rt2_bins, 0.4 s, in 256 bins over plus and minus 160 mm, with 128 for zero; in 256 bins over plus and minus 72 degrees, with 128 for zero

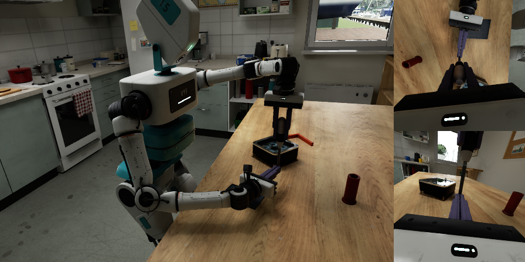R 528 40 81, 26 96 -4, 97 -26 0, 2. L 531 51 225, -1 -1 -100, -100 -5 1, 29. Base. Camera 707 -909 650, -45 80 -39, 88 47 -5

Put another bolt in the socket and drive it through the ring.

0 128 128 128 128 129 128 231 128 128 129 128 128 128 255 128 128 128
